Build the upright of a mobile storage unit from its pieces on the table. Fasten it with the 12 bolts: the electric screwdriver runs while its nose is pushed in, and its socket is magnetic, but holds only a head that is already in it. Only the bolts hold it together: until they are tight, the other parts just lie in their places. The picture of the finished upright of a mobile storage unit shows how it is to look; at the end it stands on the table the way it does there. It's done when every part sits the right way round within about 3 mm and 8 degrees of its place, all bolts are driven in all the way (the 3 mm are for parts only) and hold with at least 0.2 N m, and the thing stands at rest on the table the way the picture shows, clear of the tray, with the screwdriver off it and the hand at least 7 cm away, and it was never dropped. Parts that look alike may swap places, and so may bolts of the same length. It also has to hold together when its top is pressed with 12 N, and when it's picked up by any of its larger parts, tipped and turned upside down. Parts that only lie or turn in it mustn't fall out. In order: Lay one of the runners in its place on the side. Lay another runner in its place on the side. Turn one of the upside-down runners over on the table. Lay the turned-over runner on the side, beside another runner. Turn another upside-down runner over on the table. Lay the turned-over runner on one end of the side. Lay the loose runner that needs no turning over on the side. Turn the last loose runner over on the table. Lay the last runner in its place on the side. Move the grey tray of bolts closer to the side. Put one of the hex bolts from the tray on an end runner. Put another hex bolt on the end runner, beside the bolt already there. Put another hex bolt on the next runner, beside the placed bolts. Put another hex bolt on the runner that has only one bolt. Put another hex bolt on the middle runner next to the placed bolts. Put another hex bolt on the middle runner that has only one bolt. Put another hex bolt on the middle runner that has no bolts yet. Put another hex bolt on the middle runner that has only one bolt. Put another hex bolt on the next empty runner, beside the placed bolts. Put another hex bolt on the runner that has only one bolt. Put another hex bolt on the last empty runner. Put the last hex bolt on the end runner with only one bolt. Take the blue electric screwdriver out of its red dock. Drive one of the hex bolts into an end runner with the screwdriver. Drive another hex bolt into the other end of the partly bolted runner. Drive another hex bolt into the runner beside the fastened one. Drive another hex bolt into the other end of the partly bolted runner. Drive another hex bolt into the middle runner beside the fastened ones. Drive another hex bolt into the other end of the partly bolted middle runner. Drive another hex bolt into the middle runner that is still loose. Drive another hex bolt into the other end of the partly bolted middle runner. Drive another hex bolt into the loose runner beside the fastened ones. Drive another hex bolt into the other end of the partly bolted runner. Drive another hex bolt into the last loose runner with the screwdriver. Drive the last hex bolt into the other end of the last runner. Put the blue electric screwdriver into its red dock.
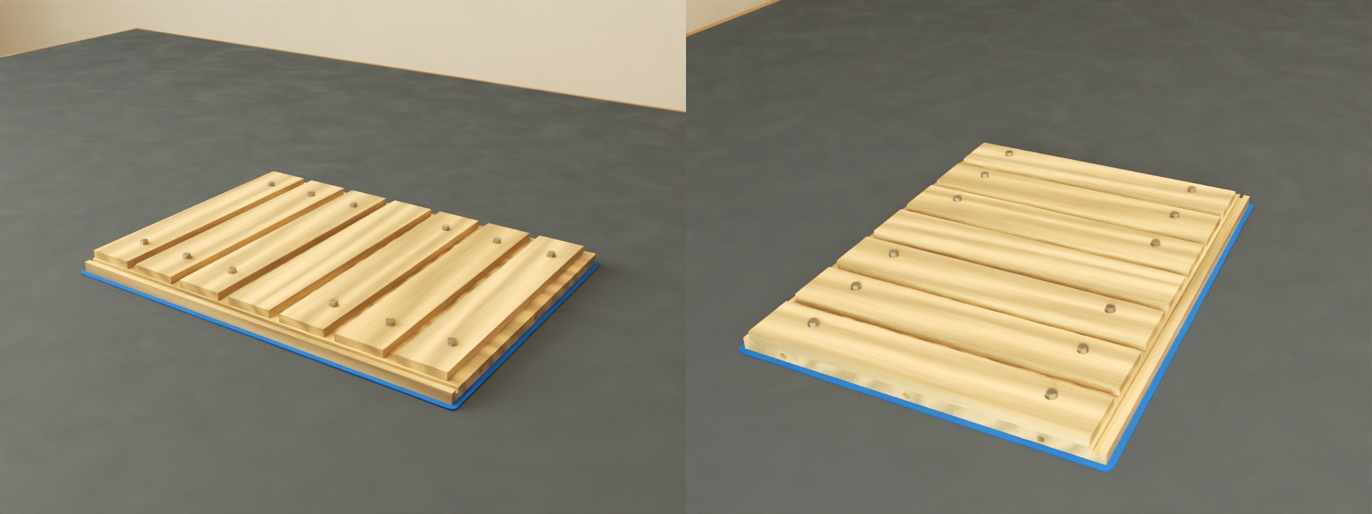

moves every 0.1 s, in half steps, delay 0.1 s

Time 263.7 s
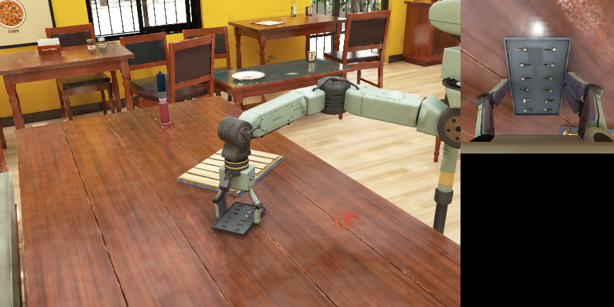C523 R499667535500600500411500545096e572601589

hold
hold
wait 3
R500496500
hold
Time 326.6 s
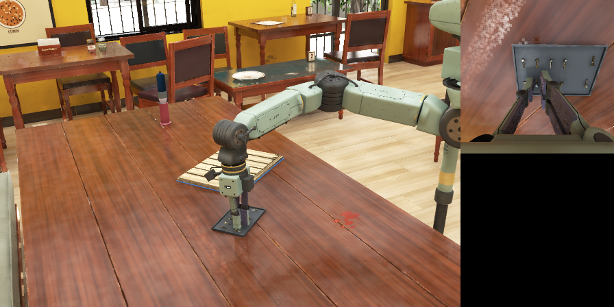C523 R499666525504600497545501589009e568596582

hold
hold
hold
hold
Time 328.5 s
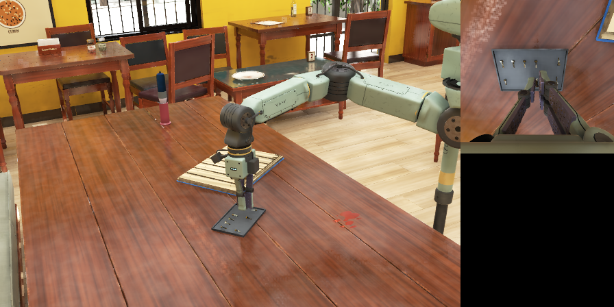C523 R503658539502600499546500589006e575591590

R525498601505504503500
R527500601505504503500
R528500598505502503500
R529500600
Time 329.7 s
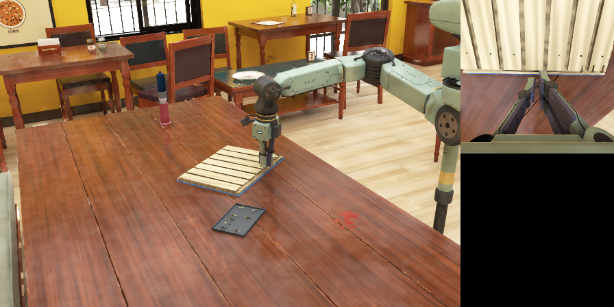C523 R523658608494600507552497586006e615588621

R521506575
R514508552
R506510527
R502510510502500502500
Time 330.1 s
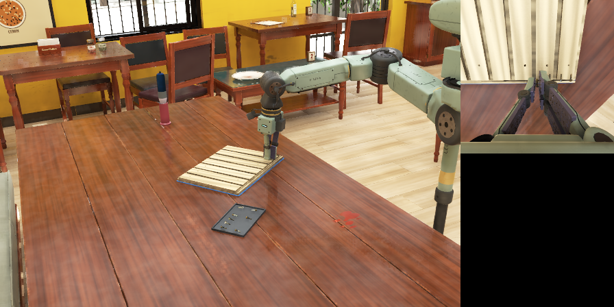C523 R526659620494599508552496585006e619589623

hold
hold
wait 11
R500502500
R500508500
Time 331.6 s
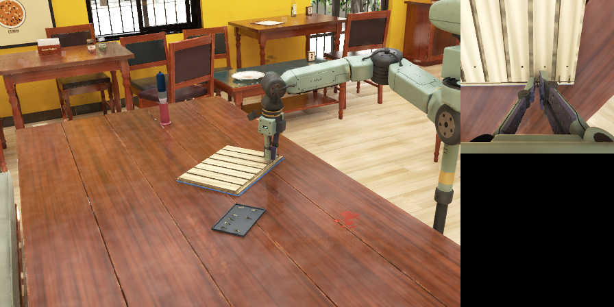C523 R526660621493599509552496585006e620590623

R500512500
R500510500
R500506502
R500504502
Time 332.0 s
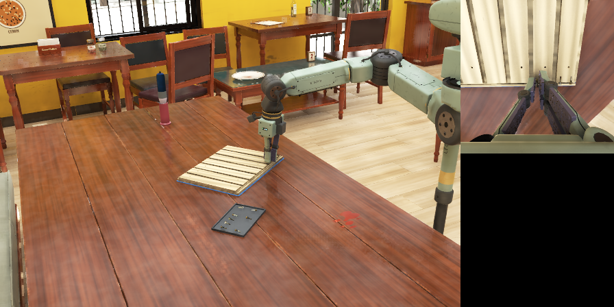C523 R526662621493599509552496585006e620591623

R498504502
hold
R498502500
R498500500
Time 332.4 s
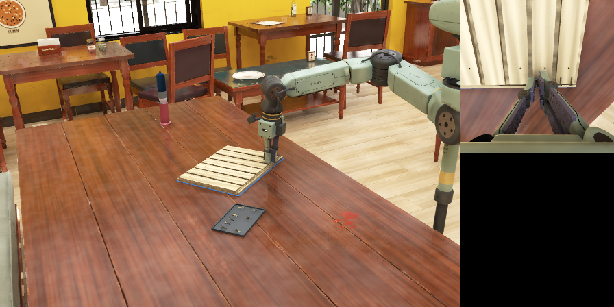C523 R526663621493599509552496585006e620591623

R496500501
hold
R498500500
hold
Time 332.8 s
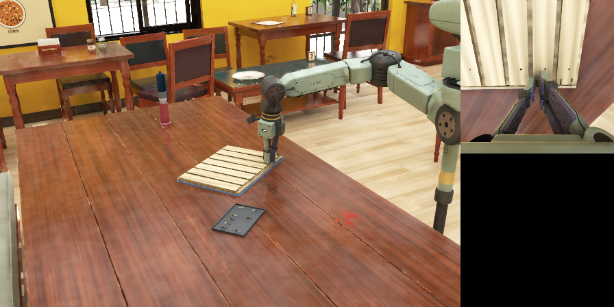C523 R526663621494599509552495585006e619591623

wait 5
R498500500498500500514
R498500500498500500505
hold
hold
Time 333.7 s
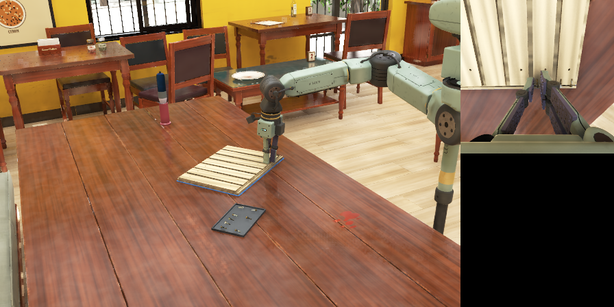C523 R525663621493599508552496585011e619591623

hold
hold
hold
hold
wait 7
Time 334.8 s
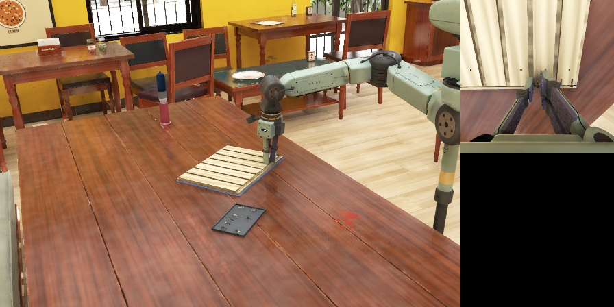C523 R525663621493599508552496585011e619591623

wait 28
R500498500
R499492496
R498486492
R496484480
R494484464e493496495
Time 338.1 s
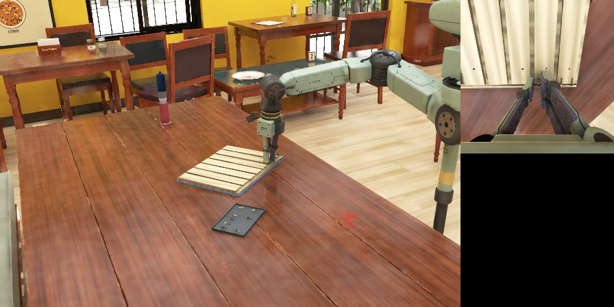C523 R525661620493599508552496585012e619590623

R493488442
R490492420500498500500
R487494405
R483498397498498500500
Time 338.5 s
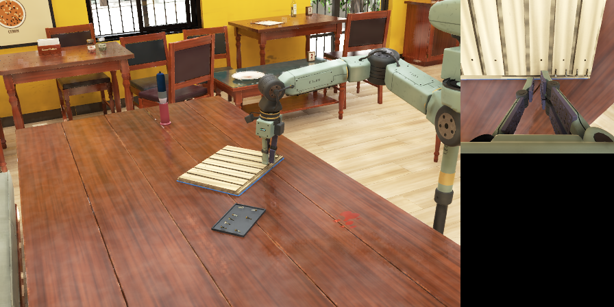C523 R523658606493599509552496586012e614588620

R484502401498498500500
R485504399498498500500
R488504400498498500500
R485502397
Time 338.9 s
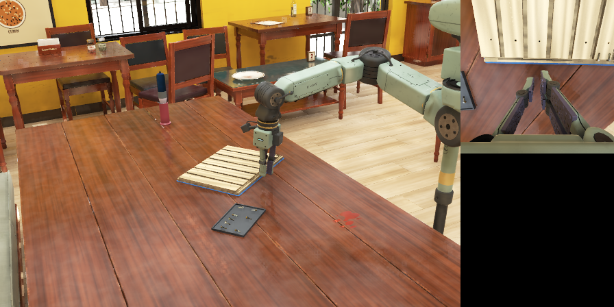C523 R520659583492599508551497586012e605587616

R484502401498498502500
R484500401
R483500397498498500500
R485500397496498501500
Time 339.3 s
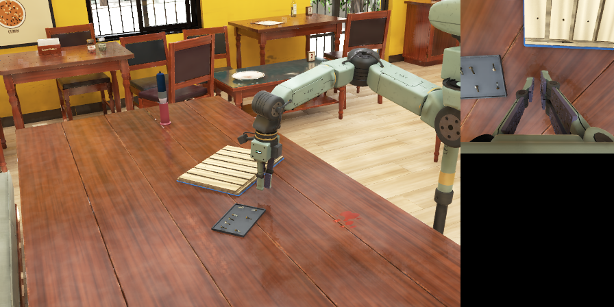C523 R516659561491599507549498587012e593586608

R486502401
R485502409498498502500
R487506417
R492510436498498500500
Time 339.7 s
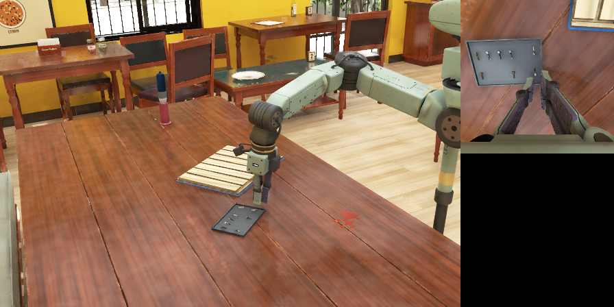C523 R513659540490599506548500588012e582587598

R494510456498498500500
R495510479
R498508492
R500504498
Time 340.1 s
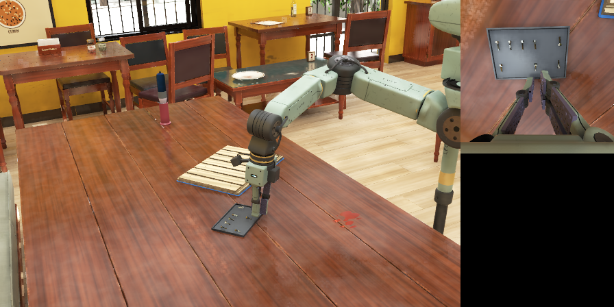C523 R512661532490599505547500588012e579588595

hold
hold
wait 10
R495500503
R485502507500502500500
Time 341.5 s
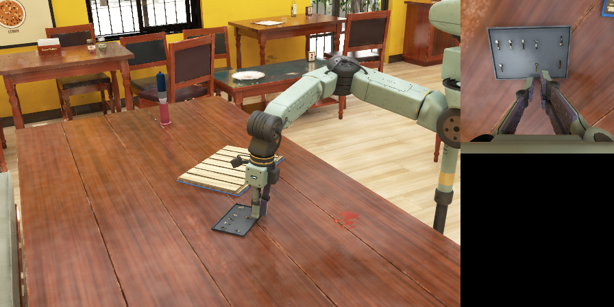C523 R511662532490599505547501588012e579588594

R474502512
R467502516500504500500
R471506517
R480510511500502500500
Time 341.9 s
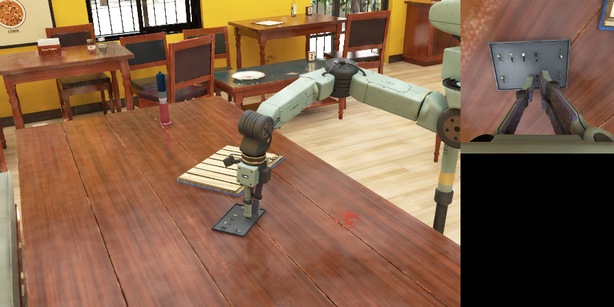C523 R505663535491599505549500587012e577590593

R489512505
R496512501
R498510500
R500508500
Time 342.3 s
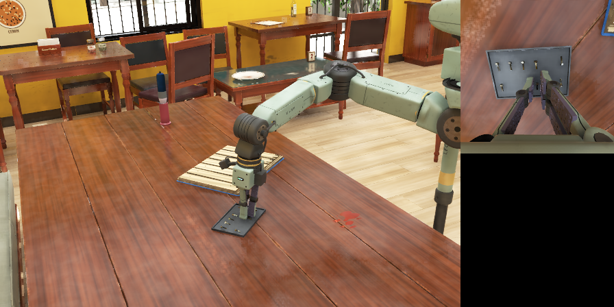C523 R504665536491599505550500587012e576591592

R500506500
hold
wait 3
R500504500500502500489
hold
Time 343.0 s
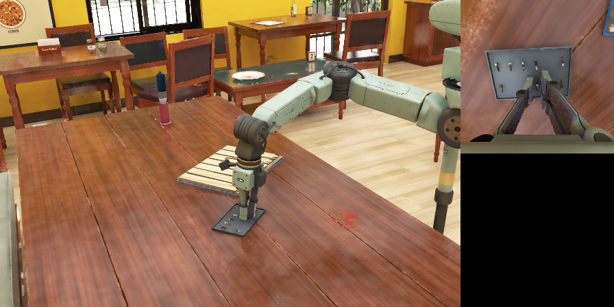C523 R504665536491599505550500587011e576591592

hold
hold
hold
hold
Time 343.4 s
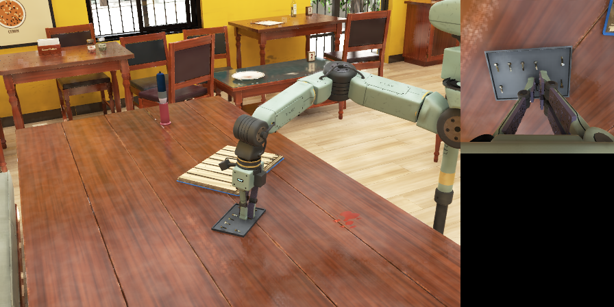C523 R504665536491599505550500586006e576591592

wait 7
R500498500
R502492500
R502480502500496500500
R501470506500492500500
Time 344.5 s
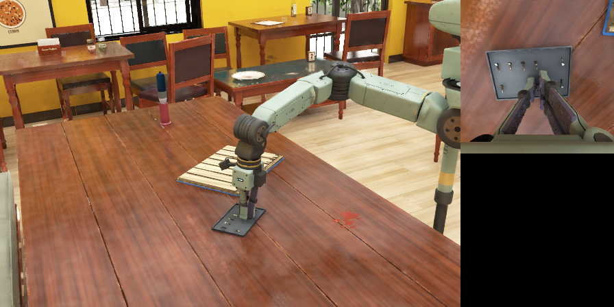C523 R504664536491599505550500587006e577590593

R504470518500480500500e514496515
R507478529500466498500
R512488542497454497500
R515494548497444497500
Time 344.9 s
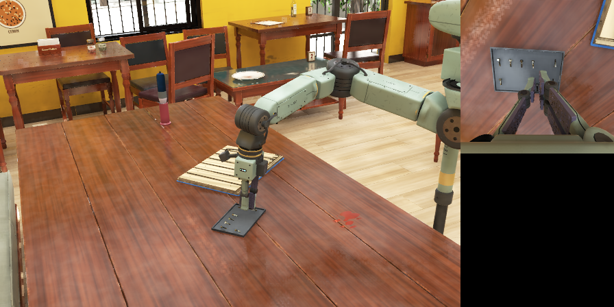C523 R505659540490599503532500595006e581590598

R516498552500440498500
R514500552500440498500
R512500553499440496500
R512500553499440496500
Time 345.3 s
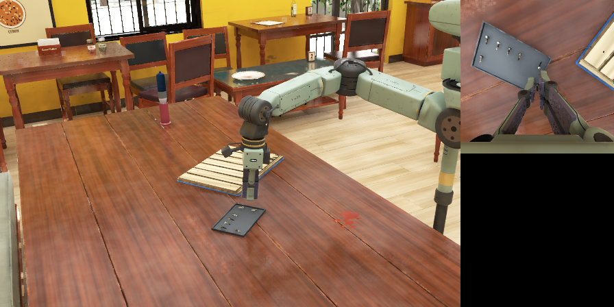C523 R508658552492600498488501599006e588593605

R514500552501440496500
R516502552501440496500
R516502554502438498500
R514502554502440498500
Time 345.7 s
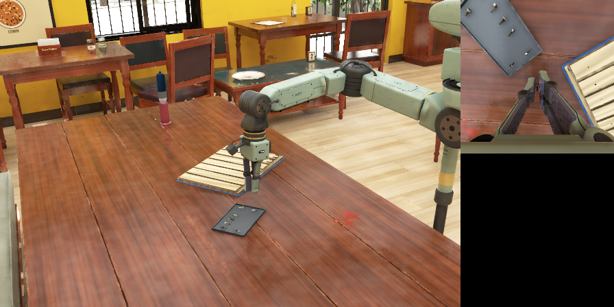C523 R511658564496600495445502583006e594595611

R514500552502440498500
R516500552503440497500
R516498554503440497500
R514498552503440497500
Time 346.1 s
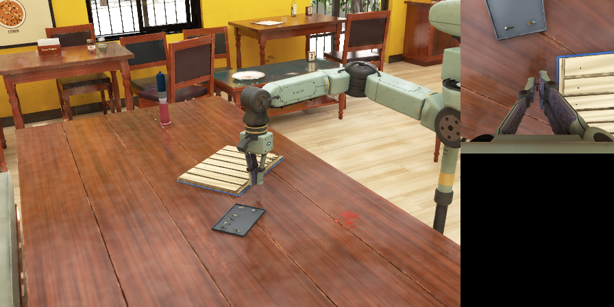C523 R515658575500600496414502551006e598596614

R514498552503440497500
R516498552503440497500
R516500554504438499500
R516502552502438500500
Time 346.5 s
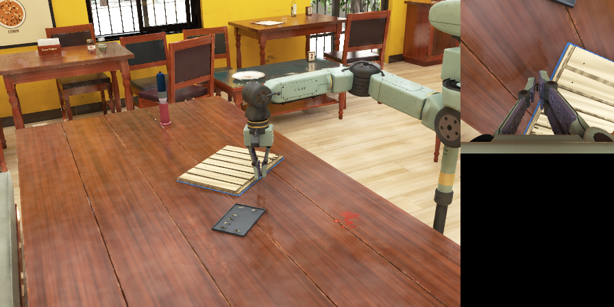C523 R518658587503600499400503508006e603597617

R516502552502440500500
R516500552504440499500
R516500552504440499500
R516500552504440499500
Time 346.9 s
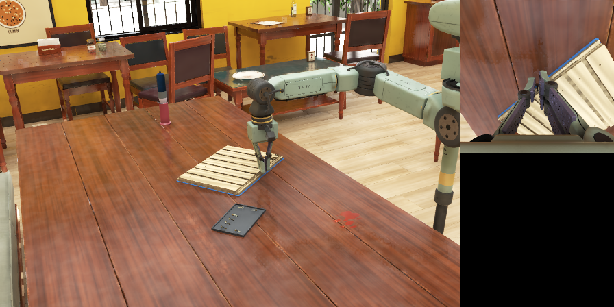C523 R521658598502600503407503462006e608597620

R514500554504440501500
R514500552502442502500
R512504544502448502500
R511508539502456502500
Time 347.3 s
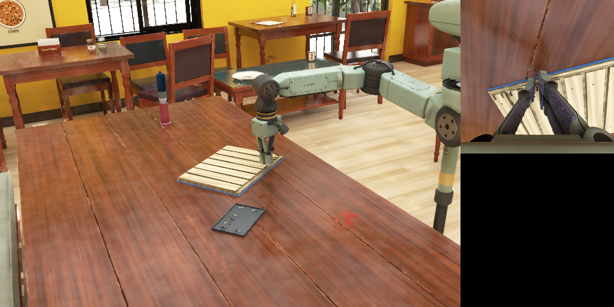C523 R524658609500600505429504430006e613598622

R506510525502470502500
R503510512502486500500
hold
R500502500
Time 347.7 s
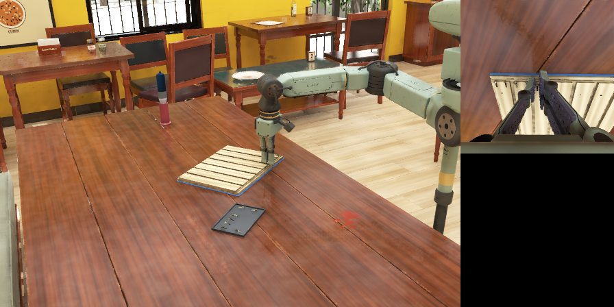C523 R526660614498600507448505415006e616599623

hold
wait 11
R500504500
R502510500
R502512500498500500500
